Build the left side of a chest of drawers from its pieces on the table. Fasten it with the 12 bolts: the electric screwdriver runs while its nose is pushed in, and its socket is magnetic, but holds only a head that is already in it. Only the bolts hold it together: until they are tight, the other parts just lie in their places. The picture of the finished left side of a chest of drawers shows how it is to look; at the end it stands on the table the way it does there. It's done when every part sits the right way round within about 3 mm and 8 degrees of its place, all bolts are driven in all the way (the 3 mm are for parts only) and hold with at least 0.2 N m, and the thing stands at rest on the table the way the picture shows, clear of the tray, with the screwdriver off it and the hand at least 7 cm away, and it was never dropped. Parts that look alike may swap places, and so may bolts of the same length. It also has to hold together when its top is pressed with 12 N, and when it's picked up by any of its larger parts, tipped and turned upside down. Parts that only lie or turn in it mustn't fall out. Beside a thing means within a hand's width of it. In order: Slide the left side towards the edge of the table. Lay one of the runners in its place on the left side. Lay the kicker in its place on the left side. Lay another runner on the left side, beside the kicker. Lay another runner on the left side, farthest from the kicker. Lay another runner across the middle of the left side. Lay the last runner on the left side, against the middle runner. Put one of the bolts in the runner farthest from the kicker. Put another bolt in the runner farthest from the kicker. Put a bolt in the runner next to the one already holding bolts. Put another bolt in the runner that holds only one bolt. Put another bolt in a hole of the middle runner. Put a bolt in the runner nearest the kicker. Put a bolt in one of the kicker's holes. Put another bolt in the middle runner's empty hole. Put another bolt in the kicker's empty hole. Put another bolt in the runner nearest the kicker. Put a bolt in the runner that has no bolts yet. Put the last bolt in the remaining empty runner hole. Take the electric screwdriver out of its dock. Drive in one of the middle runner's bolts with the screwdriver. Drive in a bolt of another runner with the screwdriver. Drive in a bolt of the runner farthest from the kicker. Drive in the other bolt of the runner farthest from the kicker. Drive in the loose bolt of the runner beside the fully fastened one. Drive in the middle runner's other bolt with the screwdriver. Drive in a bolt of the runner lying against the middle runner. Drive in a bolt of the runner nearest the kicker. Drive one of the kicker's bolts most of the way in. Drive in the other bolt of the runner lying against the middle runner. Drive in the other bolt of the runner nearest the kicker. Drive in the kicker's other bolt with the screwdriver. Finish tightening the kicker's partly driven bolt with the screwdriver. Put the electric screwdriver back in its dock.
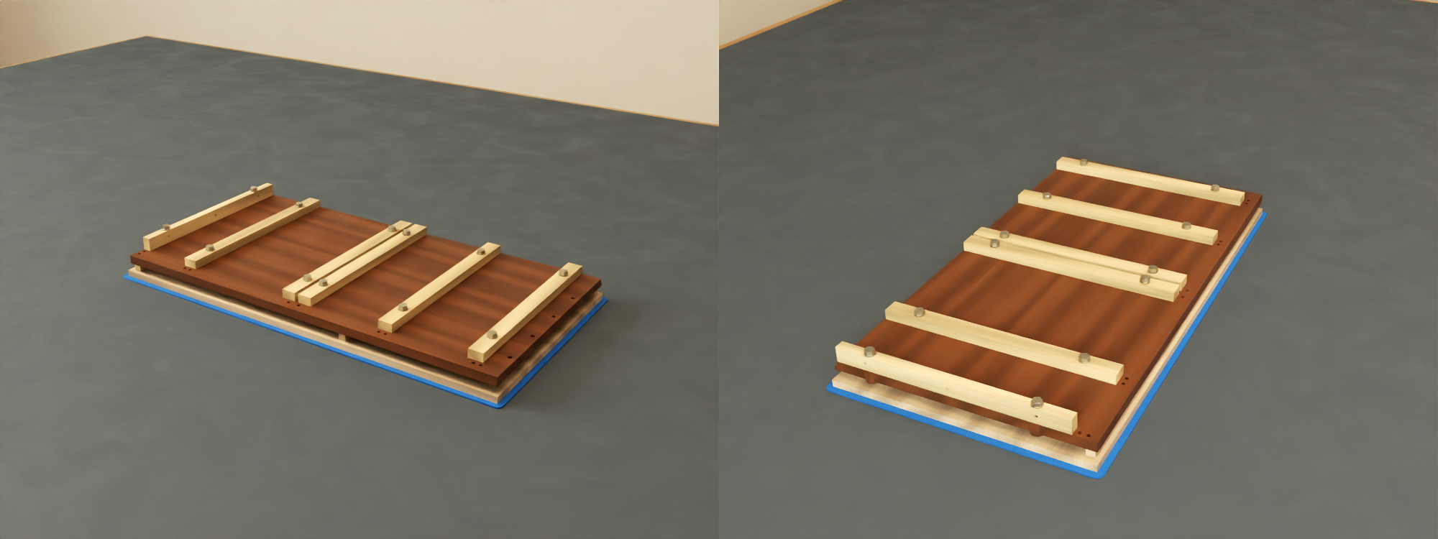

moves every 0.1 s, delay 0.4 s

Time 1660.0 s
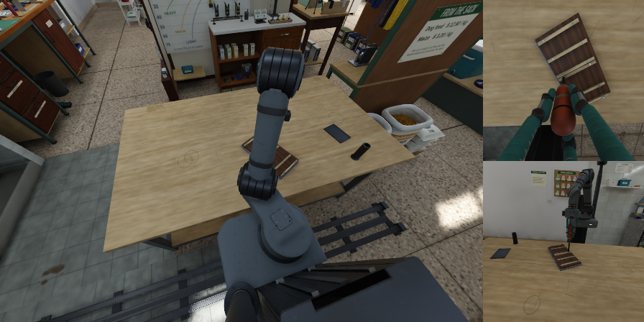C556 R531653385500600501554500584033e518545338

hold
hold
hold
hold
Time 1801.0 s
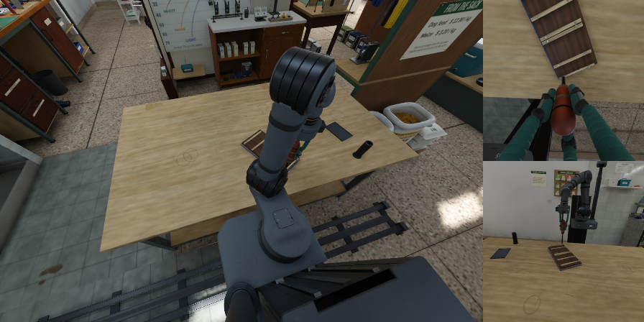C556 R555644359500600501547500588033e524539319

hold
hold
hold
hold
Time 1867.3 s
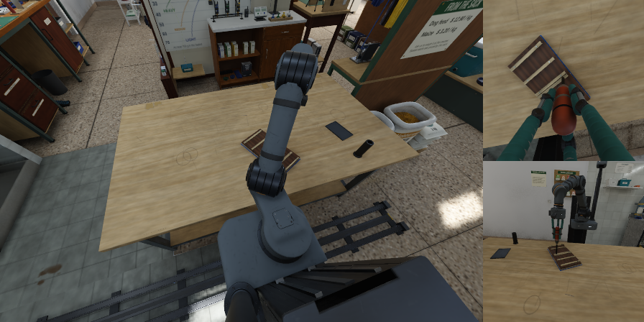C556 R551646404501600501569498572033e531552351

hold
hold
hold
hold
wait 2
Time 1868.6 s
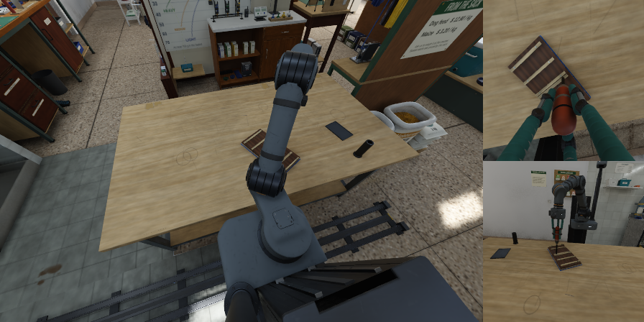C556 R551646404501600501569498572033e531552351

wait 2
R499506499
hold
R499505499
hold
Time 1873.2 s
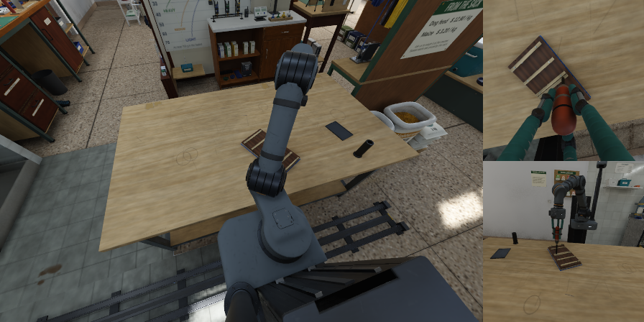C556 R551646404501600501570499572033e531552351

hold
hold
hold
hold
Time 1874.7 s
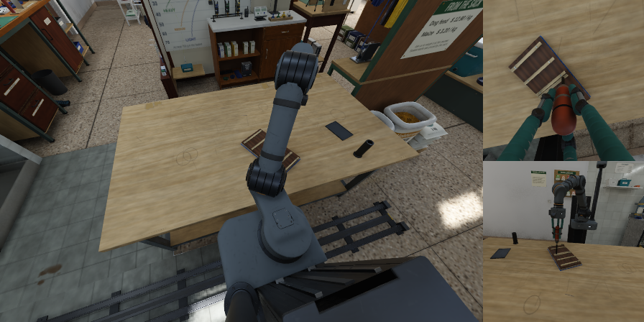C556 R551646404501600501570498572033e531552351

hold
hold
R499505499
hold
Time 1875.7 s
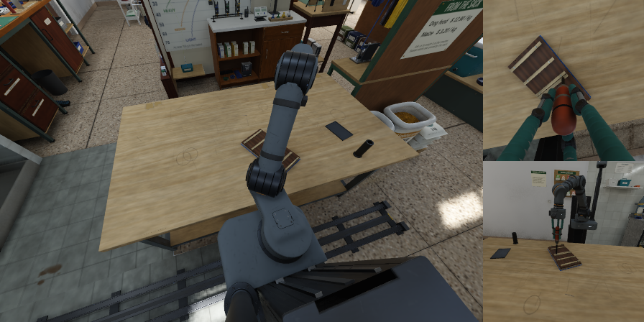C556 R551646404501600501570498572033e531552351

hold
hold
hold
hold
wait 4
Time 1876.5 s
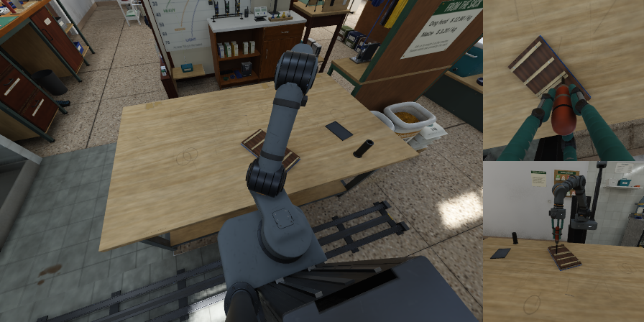C556 R551646404501600501570498572033e531552351

hold
hold
hold
hold
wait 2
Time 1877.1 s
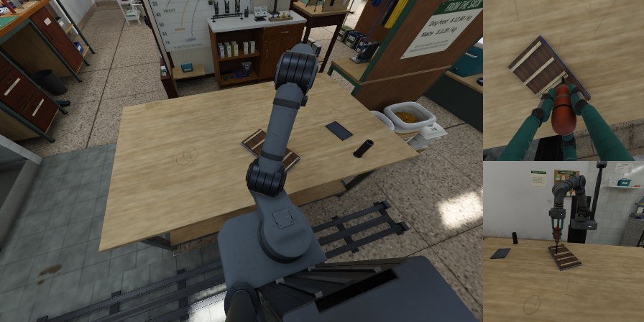C556 R551646404501600501570498572033e531552351

hold
hold
hold
hold
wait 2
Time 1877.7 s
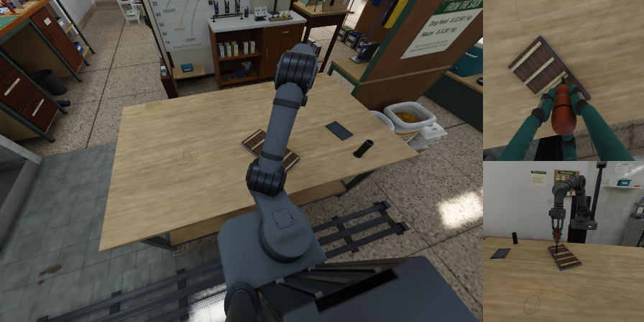C556 R551646404501600501570498572033e531552351

hold
hold
hold
hold
hold
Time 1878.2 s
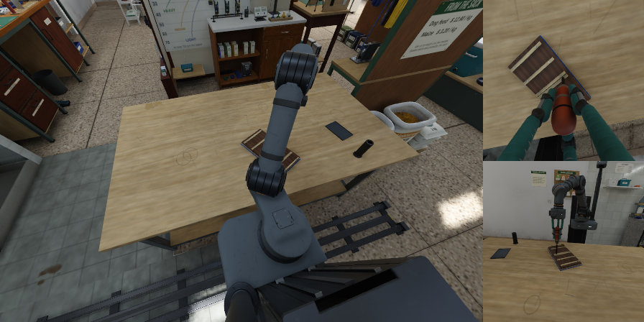C556 R551646404501600501570498572033e531552351

hold
hold
hold
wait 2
R499504500
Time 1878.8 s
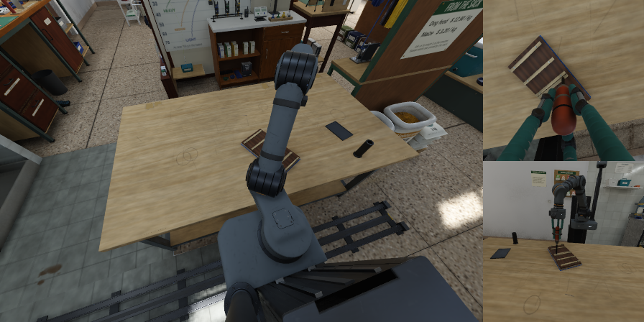C556 R551646404501600501570498572033e531552351

R500503500
R500501500
R500500499
R499499499
R499499499
R499498499
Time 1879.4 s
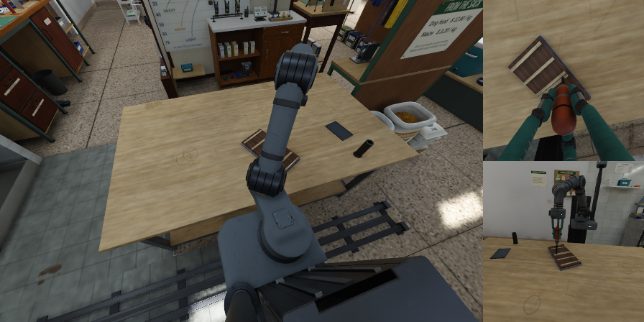C556 R551646404501600501570499572033e531552351

R499497499
R500495498
R501490496
R504486491499499501500
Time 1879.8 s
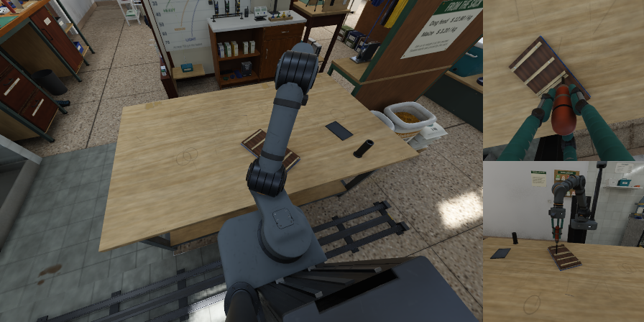C556 R551645404501600501570499572033e531552351

R512487484500496501500
R519490475500494501500
R523493470500492500500
R522496469499492500500
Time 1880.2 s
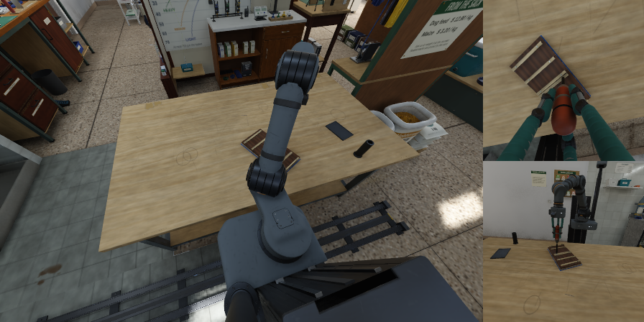C556 R551642402500600500569500572033e532551349

R517498476499494500500
R512500483499496500500
R506500491
R502500497
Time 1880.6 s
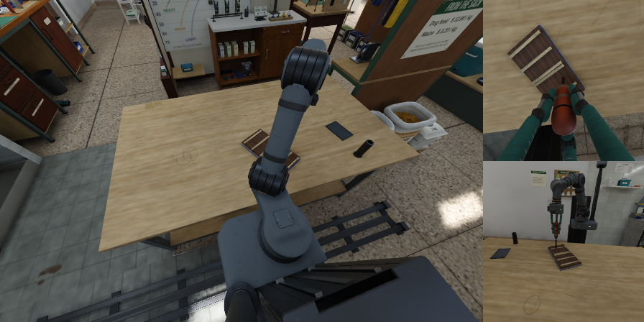C556 R560639390500600501561500579033e534546341

hold
R500499500
hold
hold
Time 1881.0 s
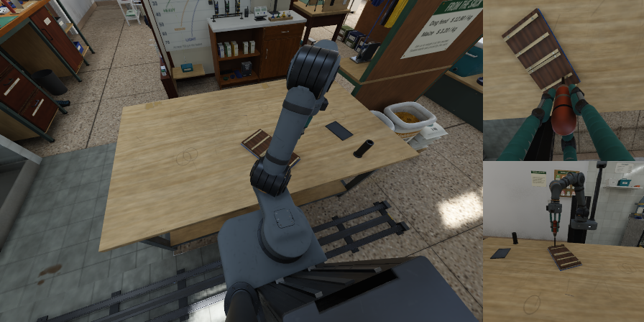C556 R563639386499600500558500581033e536545338

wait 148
R501500500
R503500500
R505501500
R506502501
R506503502
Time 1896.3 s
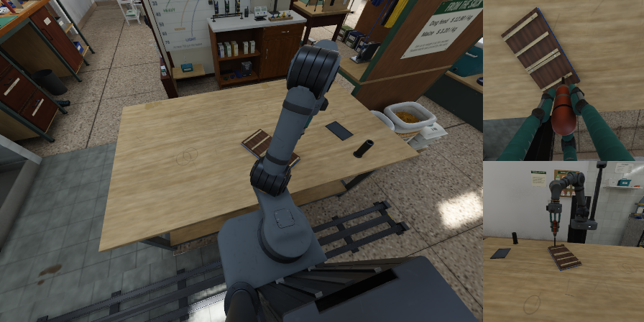C556 R563640386500600500558501581033e536545338

R505504502
R503504501
R501503501
R500501500
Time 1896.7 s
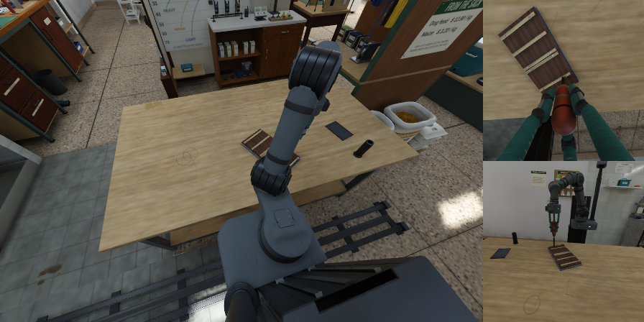C556 R566641386499600500558501581033e538546339

hold
hold
hold
hold
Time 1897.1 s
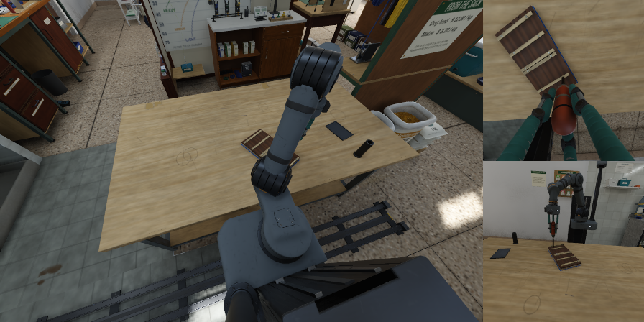C556 R566643387499600500558501581033e538546340

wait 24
R501498500
hold
hold
hold
hold
hold
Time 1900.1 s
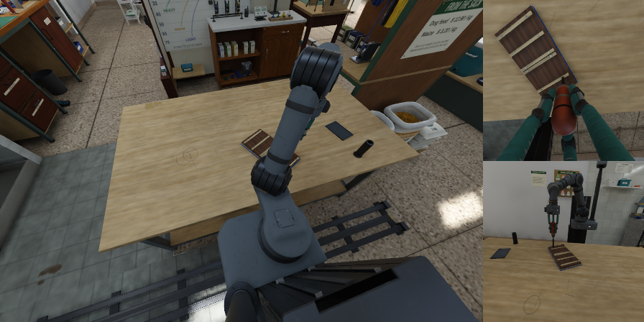C556 R567642386499600500558501581033e538546340

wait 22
R500500500
R500501500
R499502499e500504498
R499502499
hold
R500499500
hold
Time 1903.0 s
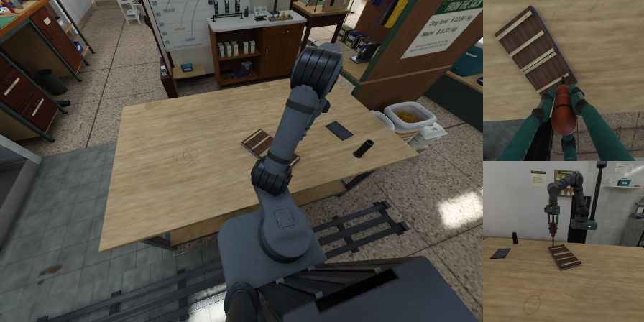C556 R567642386500600500558500581033e538545340

hold
hold
hold
hold
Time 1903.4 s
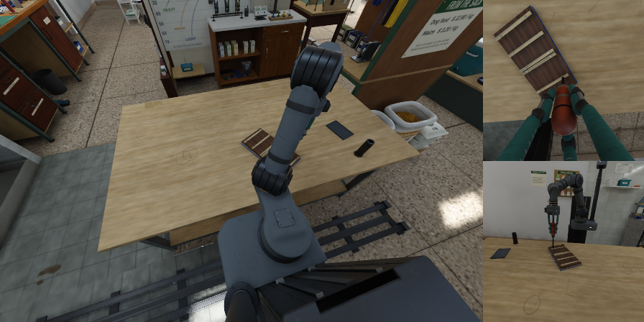C556 R567642387500600500558500581033e538546340

hold
hold
hold
hold
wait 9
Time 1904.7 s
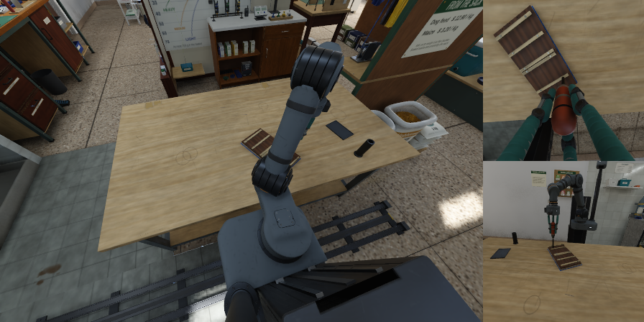C556 R567642387500600500558500581033e538546340

hold
hold
hold
hold
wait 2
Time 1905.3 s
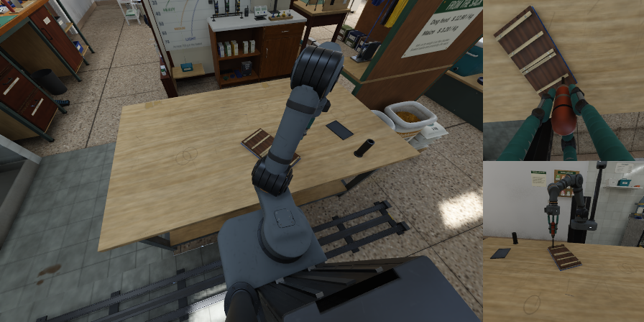C556 R567642387500600500558500581033e538546340

hold
hold
hold
hold
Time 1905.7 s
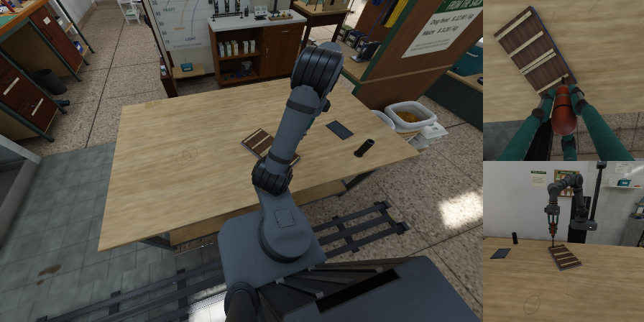C556 R567642387500600500558500581033e538546340

R500500500
hold
R500500500
hold
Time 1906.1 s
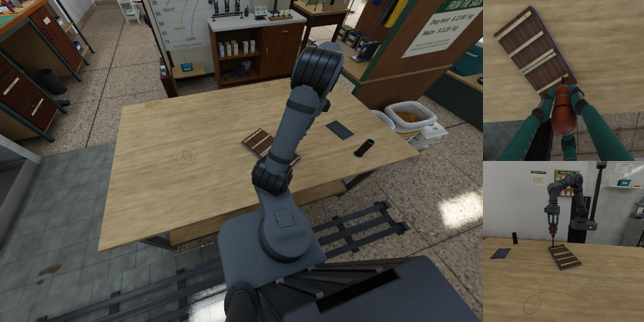C556 R567642387500600500558500581033e538546340

hold
hold
hold
hold
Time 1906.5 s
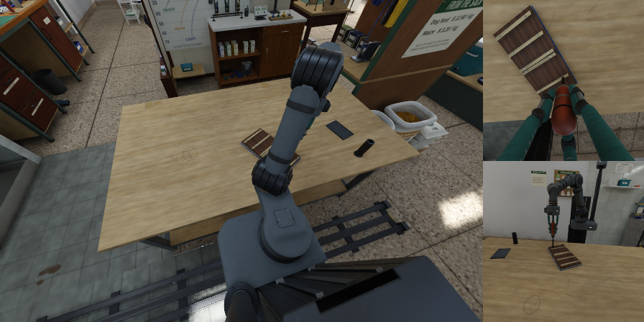C556 R567642387500600500558500581033e539546340

hold
hold
hold
hold
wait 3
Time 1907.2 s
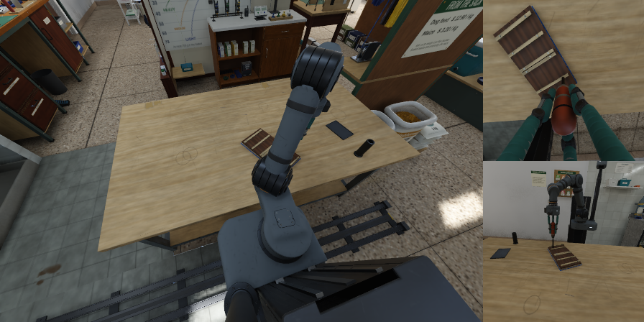C556 R567642387500600500558500581033e539546340

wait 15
R501499500
hold
hold
hold
hold
hold
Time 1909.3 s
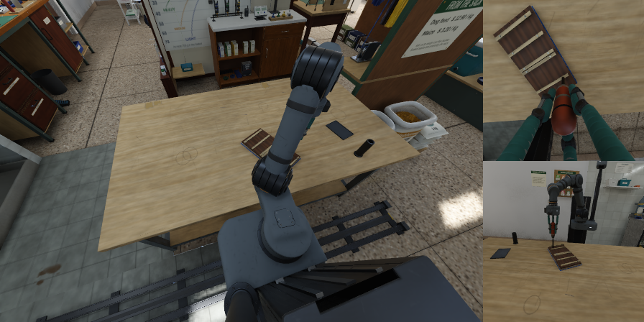C556 R567642387500600500558500581033e539546340

hold
hold
hold
hold
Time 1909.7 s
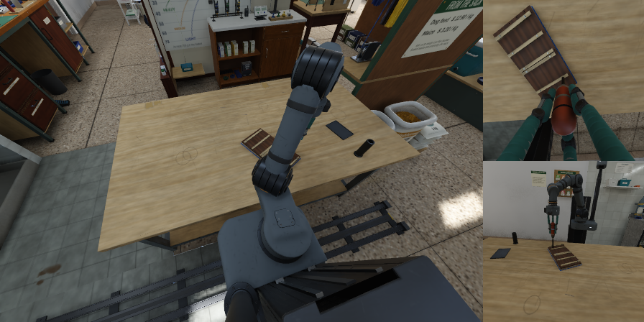C556 R567642387500600500558500581033e539546340

hold
hold
hold
hold
hold
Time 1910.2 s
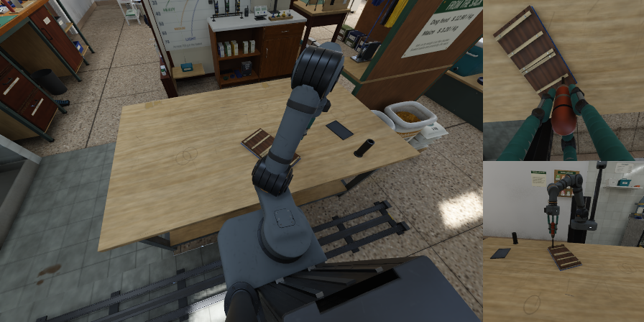C556 R567642387500600500558500581033e539546340

hold
hold
hold
hold
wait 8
